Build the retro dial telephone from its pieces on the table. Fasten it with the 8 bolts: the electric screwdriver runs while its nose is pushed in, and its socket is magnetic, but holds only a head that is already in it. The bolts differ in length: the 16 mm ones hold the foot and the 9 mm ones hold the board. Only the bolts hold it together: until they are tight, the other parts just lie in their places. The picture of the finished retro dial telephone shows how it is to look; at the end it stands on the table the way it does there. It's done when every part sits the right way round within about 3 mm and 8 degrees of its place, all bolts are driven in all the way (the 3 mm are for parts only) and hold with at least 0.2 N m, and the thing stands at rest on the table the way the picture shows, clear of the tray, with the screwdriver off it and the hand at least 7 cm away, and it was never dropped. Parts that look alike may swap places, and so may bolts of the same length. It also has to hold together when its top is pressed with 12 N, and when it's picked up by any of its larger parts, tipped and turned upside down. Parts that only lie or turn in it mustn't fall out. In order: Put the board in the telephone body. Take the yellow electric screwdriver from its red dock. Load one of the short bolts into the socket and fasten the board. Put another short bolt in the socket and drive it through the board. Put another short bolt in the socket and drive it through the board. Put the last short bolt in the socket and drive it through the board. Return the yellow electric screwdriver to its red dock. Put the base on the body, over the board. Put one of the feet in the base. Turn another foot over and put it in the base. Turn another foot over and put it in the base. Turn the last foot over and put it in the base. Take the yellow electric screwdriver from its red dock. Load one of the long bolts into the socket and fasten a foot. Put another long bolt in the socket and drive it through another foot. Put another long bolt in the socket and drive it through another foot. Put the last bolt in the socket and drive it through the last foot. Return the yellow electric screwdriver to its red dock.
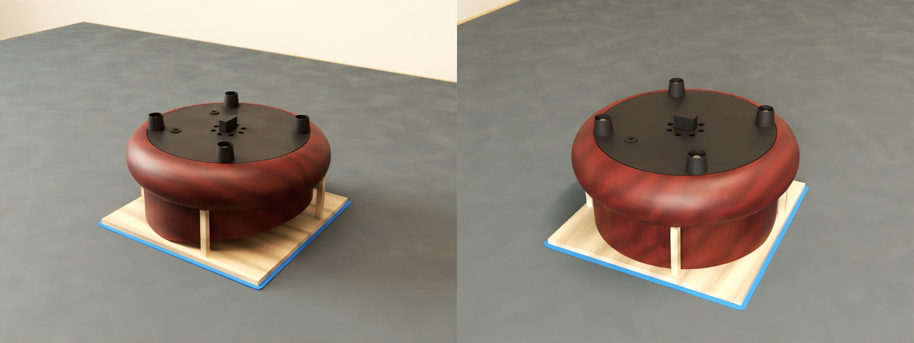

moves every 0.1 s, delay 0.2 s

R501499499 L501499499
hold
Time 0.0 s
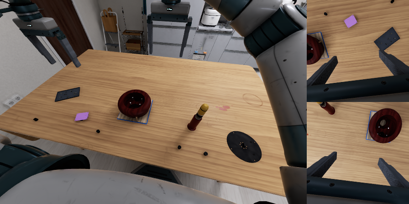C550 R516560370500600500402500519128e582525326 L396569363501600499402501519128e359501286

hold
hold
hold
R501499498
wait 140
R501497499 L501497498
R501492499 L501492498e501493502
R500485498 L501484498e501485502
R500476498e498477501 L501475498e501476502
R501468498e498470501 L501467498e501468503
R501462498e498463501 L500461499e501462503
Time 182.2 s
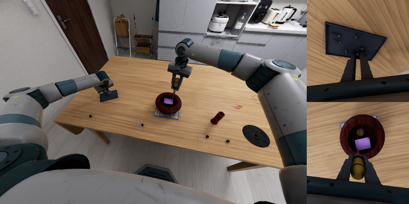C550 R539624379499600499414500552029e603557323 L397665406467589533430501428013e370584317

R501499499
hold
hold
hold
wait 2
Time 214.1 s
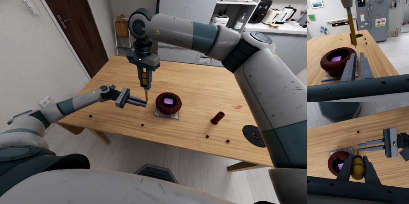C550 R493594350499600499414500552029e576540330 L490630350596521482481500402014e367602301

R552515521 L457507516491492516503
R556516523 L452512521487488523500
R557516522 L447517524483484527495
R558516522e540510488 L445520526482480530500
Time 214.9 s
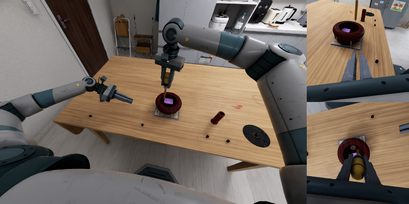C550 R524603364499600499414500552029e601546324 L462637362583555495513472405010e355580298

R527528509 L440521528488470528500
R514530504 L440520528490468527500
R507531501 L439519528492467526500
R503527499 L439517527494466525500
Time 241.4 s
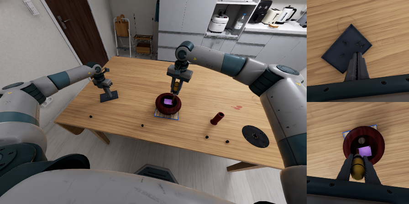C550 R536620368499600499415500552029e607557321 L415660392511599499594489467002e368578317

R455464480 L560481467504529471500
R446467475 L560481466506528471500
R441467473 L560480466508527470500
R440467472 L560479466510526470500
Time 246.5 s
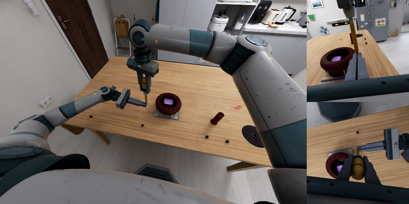C550 R491601350499600499414500552029e574542330 L491632349596521481481500402002e370609299

hold
R500501499
hold
R500501497
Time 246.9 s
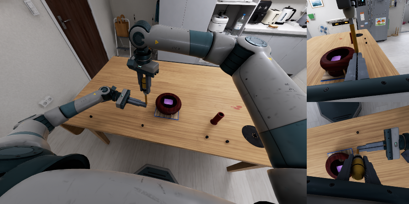C550 R491601350499600499414500552029e574542330 L491632349596521482481500402002e370609299

hold
R502501497
hold
R503501499
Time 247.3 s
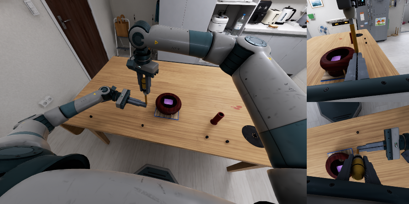C550 R491601349499600499414500552029e574542330 L491632349596521481481500402002e370609299

R503502499
R502504499
R501505499
R501506498
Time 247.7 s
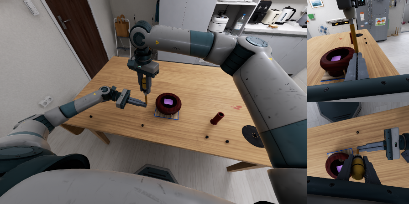C550 R491601350499600499414499552029e574542330 L491632349596521481481500402002e370609299

R500506498
hold
hold
R501503499
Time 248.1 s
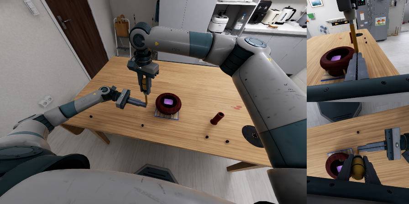C550 R491602349499600499414500552029e574543330 L491632350596522481481500402002e370609299

R501501499
R501499499
R501497499
hold
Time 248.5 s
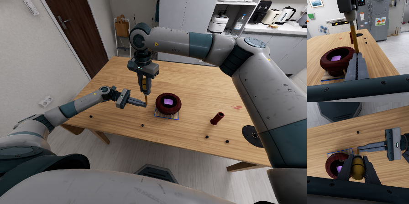C550 R491602350499600499414500552029e574543330 L491632350596521481481500402002e370609299

hold
hold
hold
hold
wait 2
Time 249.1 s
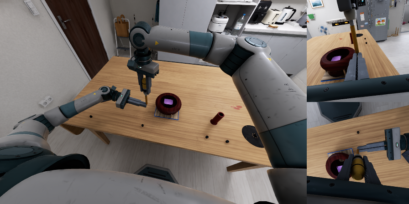C550 R491602350500600498414500552029e574543330 L491632350596521482481500402002e370609299

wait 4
L501498499500500499515
L501498499500500499507
hold
hold
L500500499501500500503
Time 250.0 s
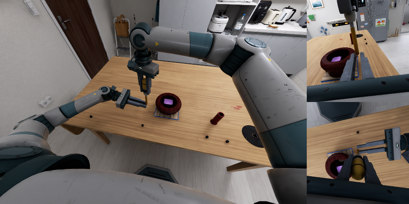C550 R491602350499600499414500552029e574543330 L491632350596520481481500402011e370609299

hold
R501497499
R501494499
R501491499
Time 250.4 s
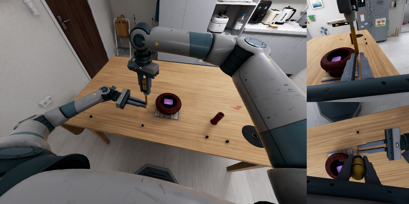C550 R491602350499600499414500552029e574543330 L491632350596520482481501402014e370609299

R500485498 L501499498
R500481498
R500481498
R500484499
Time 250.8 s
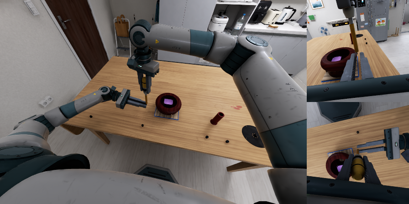C550 R491599350499600499414500552029e574541330 L491632350596520482481501402014e370609298

hold
R501494499
hold
hold
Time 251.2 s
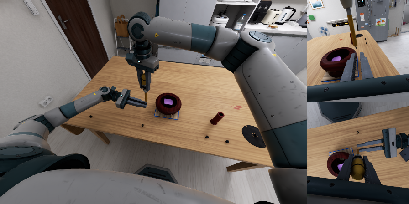C550 R491595350499600499414500552029e573539330 L491632349596520482481501402014e370609298

R501498498
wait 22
R502499499
R505500502
R511502507
R520506516
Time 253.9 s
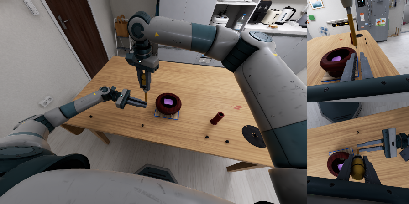C550 R491595350499600499414500552029e574539330 L491632349596520482481501402014e370609298

R528509525
R535512531
R540514535
R542515537
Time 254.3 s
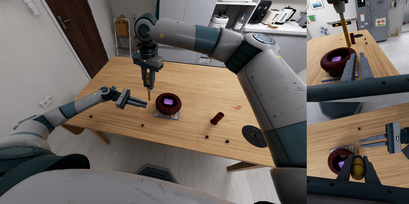C550 R498598357499600499414500552029e579541330 L491632349596520482481501402014e370609299

R543516537
R543516538
R543516537
R540517534
